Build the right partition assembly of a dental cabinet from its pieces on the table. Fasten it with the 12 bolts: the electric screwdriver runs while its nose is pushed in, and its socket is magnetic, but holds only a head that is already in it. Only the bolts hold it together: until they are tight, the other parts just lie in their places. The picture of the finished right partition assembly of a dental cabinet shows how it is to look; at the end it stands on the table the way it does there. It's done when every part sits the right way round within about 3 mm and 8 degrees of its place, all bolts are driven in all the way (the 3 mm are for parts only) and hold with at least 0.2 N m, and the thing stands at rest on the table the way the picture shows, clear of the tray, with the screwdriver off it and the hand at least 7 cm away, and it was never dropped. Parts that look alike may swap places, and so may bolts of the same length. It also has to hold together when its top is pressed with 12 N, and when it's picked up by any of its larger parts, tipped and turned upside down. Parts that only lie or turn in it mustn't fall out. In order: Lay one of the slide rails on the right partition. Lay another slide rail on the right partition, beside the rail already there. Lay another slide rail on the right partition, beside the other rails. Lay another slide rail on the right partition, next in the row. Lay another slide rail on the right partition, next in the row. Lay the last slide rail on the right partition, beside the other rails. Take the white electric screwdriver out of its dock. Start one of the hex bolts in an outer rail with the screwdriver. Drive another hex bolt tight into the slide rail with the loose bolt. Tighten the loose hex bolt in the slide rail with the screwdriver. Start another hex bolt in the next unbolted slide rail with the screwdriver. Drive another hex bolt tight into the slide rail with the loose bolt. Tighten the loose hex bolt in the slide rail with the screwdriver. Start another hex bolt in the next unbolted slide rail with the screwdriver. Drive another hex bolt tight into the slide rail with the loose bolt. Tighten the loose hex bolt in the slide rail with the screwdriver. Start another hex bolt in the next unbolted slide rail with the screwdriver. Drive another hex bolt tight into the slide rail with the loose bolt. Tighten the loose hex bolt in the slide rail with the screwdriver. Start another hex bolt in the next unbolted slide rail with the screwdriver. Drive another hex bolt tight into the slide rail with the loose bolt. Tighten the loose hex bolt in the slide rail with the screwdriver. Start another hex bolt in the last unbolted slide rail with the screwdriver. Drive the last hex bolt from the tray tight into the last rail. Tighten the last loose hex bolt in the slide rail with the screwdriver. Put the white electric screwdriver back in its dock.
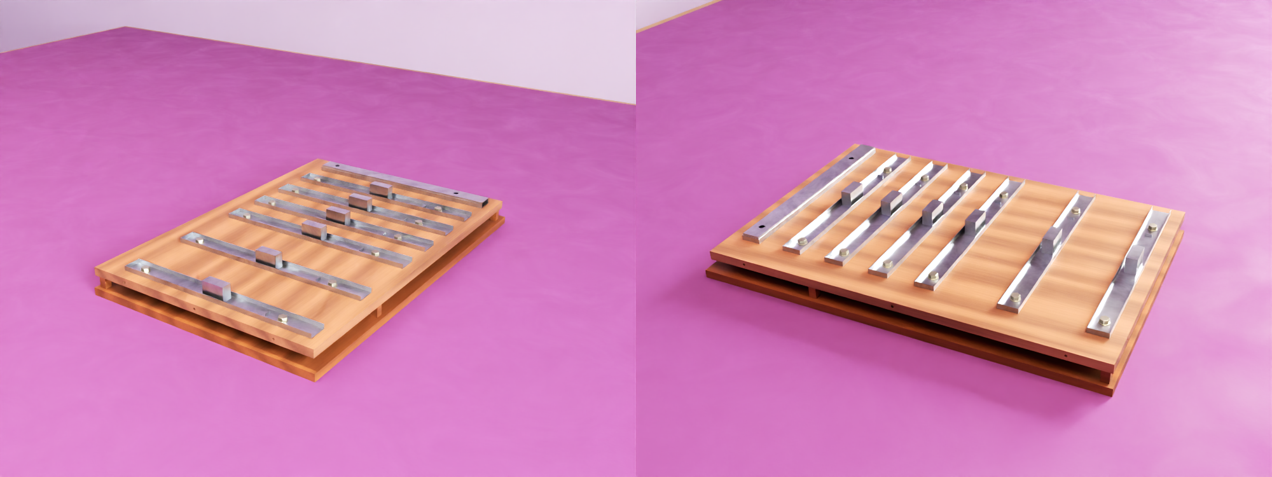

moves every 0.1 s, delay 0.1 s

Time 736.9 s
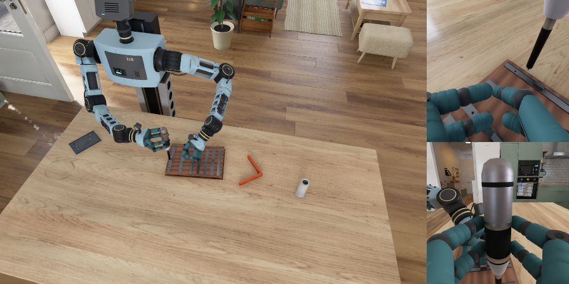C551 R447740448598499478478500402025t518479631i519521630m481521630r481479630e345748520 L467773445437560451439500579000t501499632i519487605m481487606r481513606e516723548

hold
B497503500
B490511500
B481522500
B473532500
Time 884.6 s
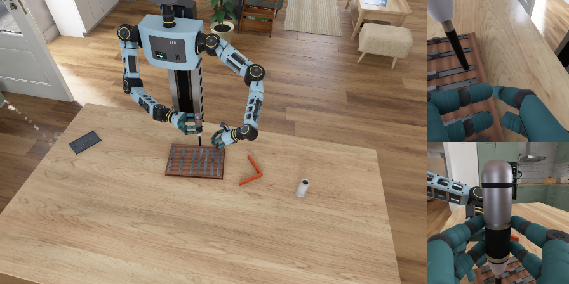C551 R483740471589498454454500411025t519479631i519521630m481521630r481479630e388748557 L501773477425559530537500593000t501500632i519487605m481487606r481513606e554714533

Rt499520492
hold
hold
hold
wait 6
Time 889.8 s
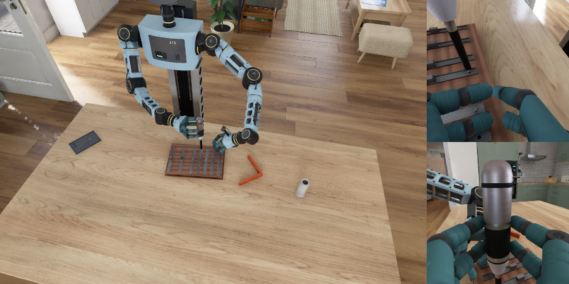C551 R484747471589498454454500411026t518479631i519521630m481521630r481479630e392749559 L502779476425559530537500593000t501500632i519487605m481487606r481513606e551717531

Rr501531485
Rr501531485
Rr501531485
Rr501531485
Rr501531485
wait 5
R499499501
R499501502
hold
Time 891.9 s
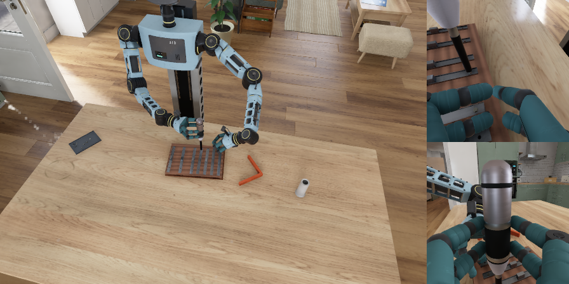C551 R484748471589498454454500411026t518479631i519521630m481521630r481479630e393750560 L502779475425559530537500593000t501500632i519487605m481487606r481513606e551717530

hold
hold
Rm500468484
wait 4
Rt501521492
hold
hold
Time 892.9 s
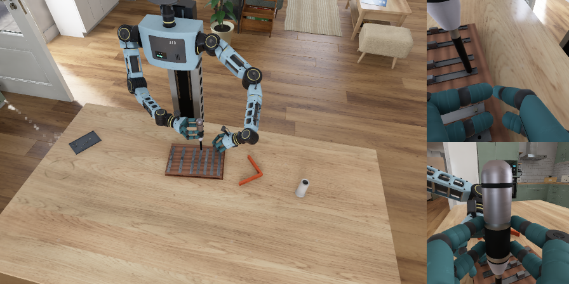C551 R484749471589498454454500411025t518479631i519521630m481521630r481479630e393750560 L502779475425559530537500593000t501500632i519487605m481487606r481513606e551717530

Ri500469484
R499498501
hold
hold
R499499501
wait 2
R499499502
R499500502
hold
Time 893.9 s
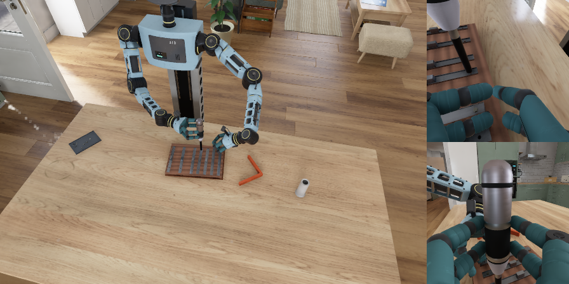C551 R484749470589498454454500411025t519479631i519521630m481521630r481479630e393750560 L502779475425559530537500593000t501500632i519487605m481487606r481513606e551717530

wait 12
R499499501i501469484m501469484
R499499500i501469484m501469484
Ri501469484m501469484
R499499499t499520492i501469484m501469484
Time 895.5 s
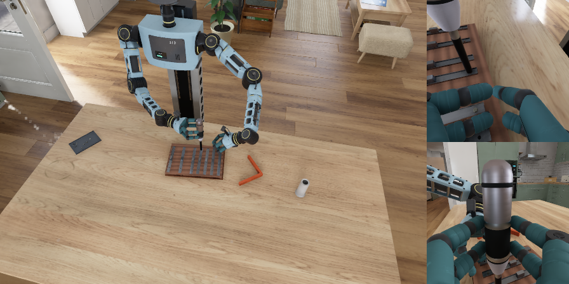C551 R484749470589498454454500411025t519479631i519521630m481521630r481479630e394750560 L502779476425559530537500593000t501500632i519487605m481487606r481513606e551717530

Ri501469484m501469484
Ri501469484
R499498500i501469484
Ri501469484
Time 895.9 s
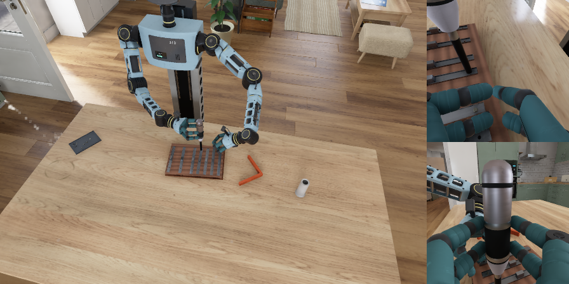C551 R484749470589498454454500411026t518479631i519521630m481521630r481479630e394750560 L502779475425559530537500593000t501500632i519487605m481487606r481513606e551717530

R499498502i501469484r501531484
R499498503i501469484r501531484
Ri501469484
R500499503i501469484
R500499503i501469484
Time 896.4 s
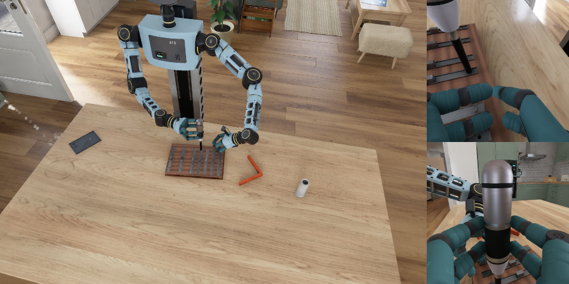C551 R484749470589498454454500411025t518479631i519521630m481521630r481479630e394750560 L502779475425559530537500593000t501500632i519487605m481487606r481513606e551717530

Ri501469484
Rm501469485r501531485
Rm501469485r501531485
Rm501469485r501531485
hold
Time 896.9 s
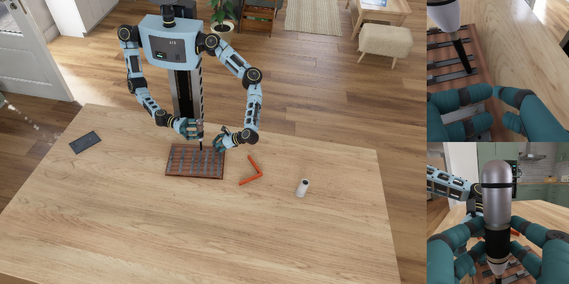C551 R484749470589498454454500411025t518479631i519521630m481521630r481479630e394750560 L502779475425559530537500593000t501500632i519487605m481487606r481513606e551717530

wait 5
R499500501
R499501501
R499502501
hold
R499503501
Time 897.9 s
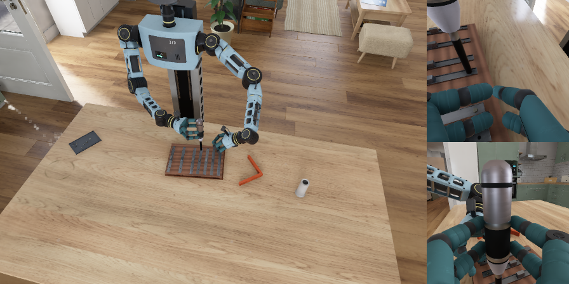C551 R484749470589498454454500411025t518479631i519521630m481521630r481479630e394750560 L502779476425559530537500593000t501500632i519487605m481487606r481513606e551717530

R499503501
hold
hold
hold
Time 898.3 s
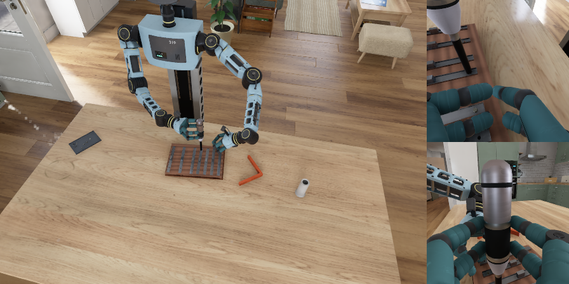C551 R484750470589498454454500411025t518479631i519521630m481521630r481479630e394750560 L502779476425559530537500593000t501500632i519487605m481487606r481513606e551717530

hold
hold
hold
hold
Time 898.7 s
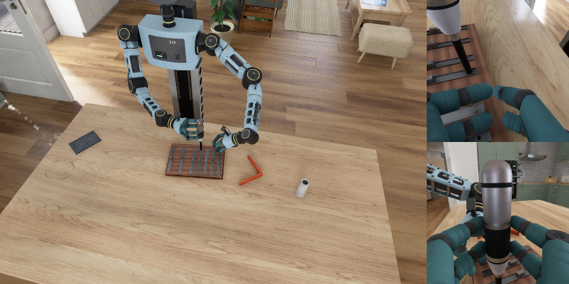C551 R484750470589498454454500411025t518479631i519521630m481521630r481479630e394750560 L502779476425559530537500593000t501500632i519487605m481487606r481513606e551717530

hold
hold
hold
hold
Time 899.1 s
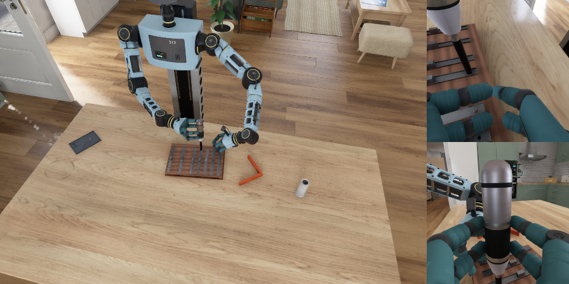C551 R484750470589498454454500411025t518479631i519521630m481521630r481479630e394750560 L502779476425559530537500593000t501500632i519487605m481487606r481513606e551717530

hold
hold
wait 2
R499500501
R499498501
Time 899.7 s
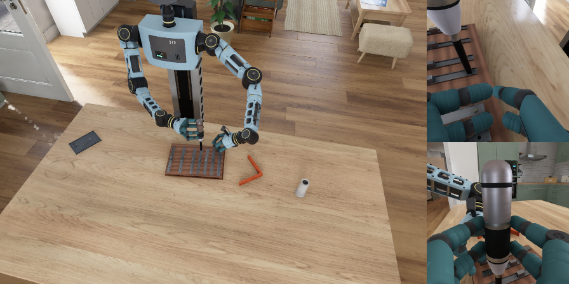C551 R484750470589498454454500411025t518479631i519521630m481521630r481479630e394750560 L502779476425559530537500593000t501500632i519487605m481487606r481513606e551717530

hold
R498498501t501521492
hold
hold
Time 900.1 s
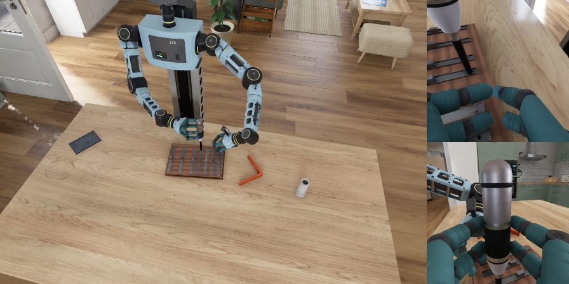C551 R484750470589498454454500411025t519479631i519521630m481521630r481479630e394750560 L502779475425559530537500593000t501500632i519487605m481487606r481513606e551717530

hold
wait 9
R501499504498500501500
R504499508495500503500
R506499513491500505500
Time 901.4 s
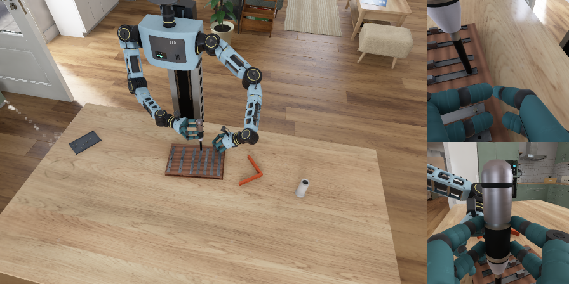C551 R484750471589498454454499411025t519479631i519521630m481521630r481479630e394750560 L502779475425559530537500593000t501500632i519487605m481487606r481513606e551717530

R508500516488500507500
R509501518487500508500
R510502518486500508500
R510503518486500509500t499520492
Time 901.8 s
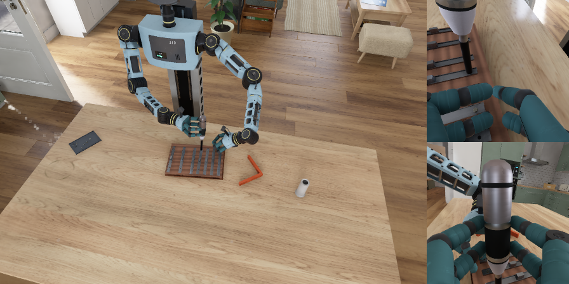C551 R487750476589499454454483413025t519479631i519521630m481521630r481479630e393751562 L502779476425559530537500593000t501500632i519487605m481487606r481513606e551717530

R510503518486500509500
R509504518486499508500
R508504517487499508500
R507499514490500506500e495501500
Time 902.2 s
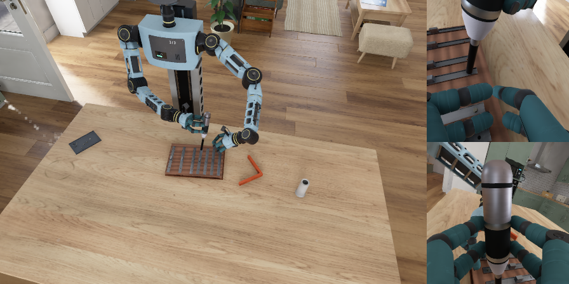C551 R491751481589501454457465417025t518479631i519521630m481521630r481479630e392753564 L502779476425559530537500593000t501500632i519487605m481487606r481513606e551717530

R504492510
R503485508
R503481507
R502483506
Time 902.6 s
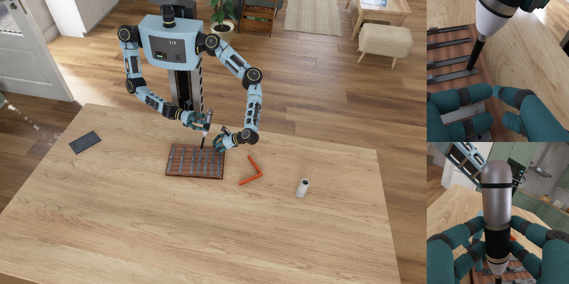C551 R493749484589502453459458419025t518479631i519521630m481521630r481479630e390753564 L502779475425559530537500593000t501500632i519487605m481487606r481513606e551717530

hold
hold
hold
hold
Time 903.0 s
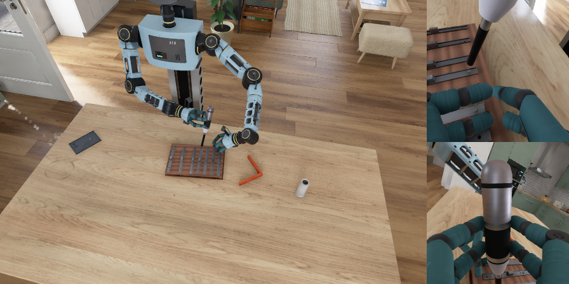C551 R493746485589502454459458419025t518479631i519521630m481521630r481479630e389753563 L502779475425559530537500593000t501500632i519487605m481487606r481513606e551717530

hold
Rr500531484
hold
hold
hold
hold
hold
hold
hold
hold
hold
hold
hold
hold
hold
hold
hold
hold
Rt501521492
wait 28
Rm501469485
Ri501469484m501469485
Ri501469484m501469485
Ri501469484m501469485r501532484
Ri501469484m501469485r501532484
Ri501469484m501469485r501532484
Ri501469484m501469485r501532484
Rt499520492i501469484m501469485r501532484
Ri501469484m501469485r501532484
Ri501469484m501469485r501532484
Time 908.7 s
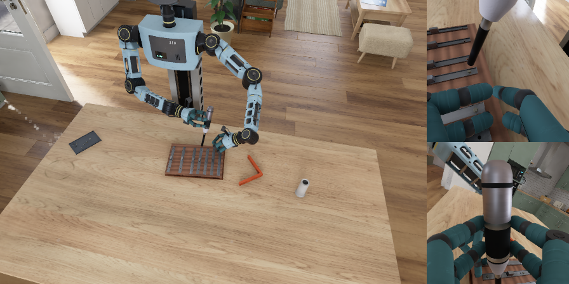C551 R493746485589502454459458419025t519479631i519521630m481521630r481479630e389753563 L502779475425559530537500593000t501500632i519487605m481487606r481513606e551717530

Ri501469484m501469485r501531484
Ri501469484m501469485r501531484
Ri501469484m501469485r501531484
Ri501469484m501469485r501531484
Rm501469485r501531484
Rm501469485r501531484
Rm501469485r501531484
Rm501469485
Rm501469485
Rm501469485
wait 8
Rt501521492
hold
hold
hold
hold
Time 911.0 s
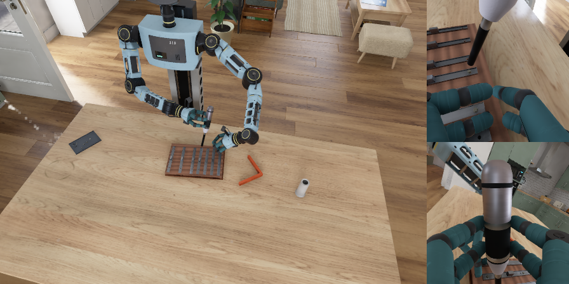C551 R493746485589502454459458419025t519479631i519521630m481521630r481479630e389753563 L502779475425559530537500593000t501500632i519487605m481487606r481513606e551717530

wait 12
Rm501469485r501532484
Rm501469485r501532484
Ri501469484m501469485r501532484
Ri501469484m501469485r501532484
Ri501469484m501469485r501532484
Ri501469484m501469485r501532484
Ri501469484m501469485r501532484
Ri501469484m501469485r501532484
Ri501469484m501469485r501532484
Ri501469484m501469485r501532484
Ri501469484m501469485r501532484
Ri501469484m501469485r501532484
Ri501469484m501469485r501532484
Ri501469484m501469485r501532484
Ri501469484m501469485r501532484
Ri501469484m501469485r501532484
Ri501469484m501469485r501532484
Ri501469484m501469485r501532484
Ri501469484m501469485r501532484
R499497501500499501500i501469484m501469485r501532484 L499498502
R499495501500498504500i501469484m501469485r501532484e495493490 L499496502
R495495500500495510500i501469484m501469485r501532484 L500495502
R489498498500491519500t499520492i501469484m501469485r501532484 L500494501
R479504496501488527500i501469484m501469485r501532484 L499493501
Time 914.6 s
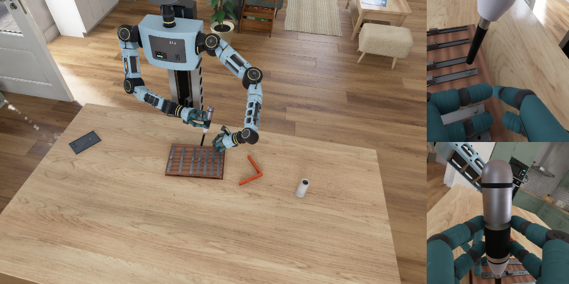C551 R493746485589506456462456418025t519479631i519521630m481521630r481479630e388751561 L502778476425559530537500593000t501500632i519487605m481487606r481513606e551717531

R467509494501486532500i501469484m501469485r501532484 L499493501
R456513493501485535500i501469485m501469485r501532484 L499493502
R447516493501485535500i501469485m501469485r501532484 L500493502
R442517494501485534500i501469485m501469485r501532484 L500492502
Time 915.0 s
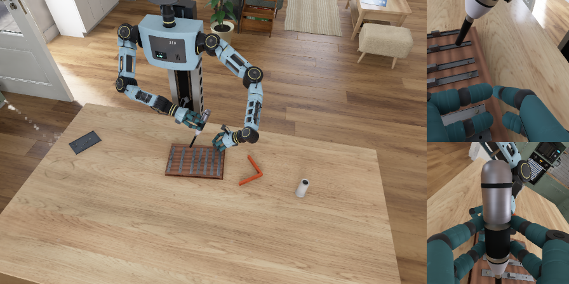C551 R485749484588536469491449415025t518479631i519521630m481521630r481479630e380742551 L502776476425559530537500593000t501500632i519487605m481487606r481513606e552716531

R439517495501486532500i501469485m501469485r501531484 L500491501
R439517496501486531500i501469485m501469485r501531484 L499489501
R439518496502487529500i501469485m501469485r501532484 L499486501
R439519496502487529500i501469485m501469485r501532484 L499483502
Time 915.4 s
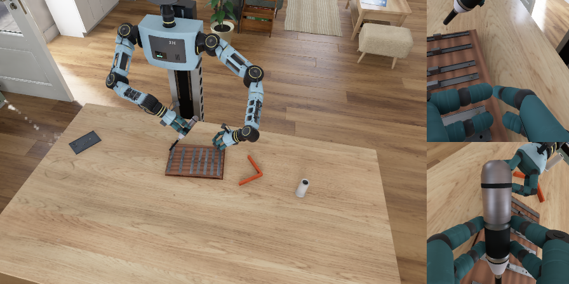C551 R466757482572567483524452415025t518479631i519521630m481521630r481479630e372732545 L502774476425559530537500593000t501500632i519487605m481487606r481513606e553715532

R439519497502488528500i501469485m501469485r501532484 L500480501
R439520498501488528500i501469485m501469485r501531484 L499478501
R440520500501487528500i501469485m501469485r501531484e493478492 L499478502
R441522501501487529500i501469485m501469485r501532484 L499480502
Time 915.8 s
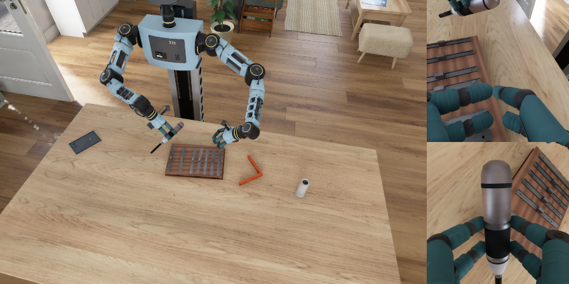C551 R446764481549587493548466420025t518479631i519521630m481521630r481479630e368725542 L502768475425560530537500593000t501500632i519487605m481487606r481513606e554712533

R442523503501487531500i501469485m501469485r501532484 L500482502
R448522504502487529500t501520492i501469485m501469485 L500484501
R458519505502489526500m501469485 L500487501
R471513504501492519500m501469485 L499490501
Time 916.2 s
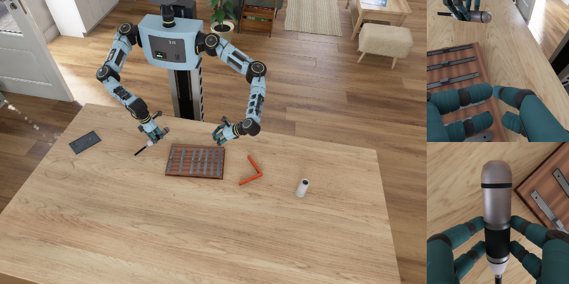C551 R426773481519598499568486428025t518479631i519521630m481521630r481479630e366719540 L502762476425560530537500593000t501500632i519487605m481487606r481513606e556710534

R484506503500495512500m501469485
R492502503m501469485 L499497502
R497500502500499502500m501469485
Rm501469485
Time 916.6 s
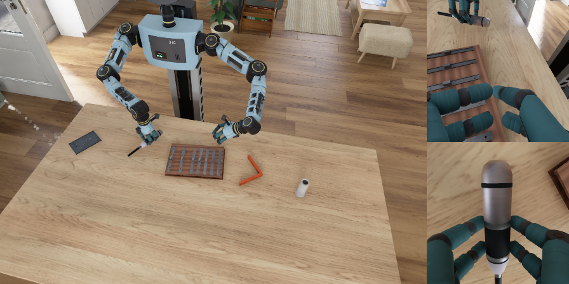C551 R419777482502600500574499433025t518479631i519521630m481521630r481479630e367718539 L502760475425559530537500593000t501500632i519487605m481487606r481513606e556709534

Rm501469485r501532484
Rm501469485r501532484
Rm501469485r501532484
Rm501469485r501532484
Ri501469484m501469485r501532484
Ri501469484m501469485r501532484
R500501502m501469485r501532484
R500511503m501469485r501532484
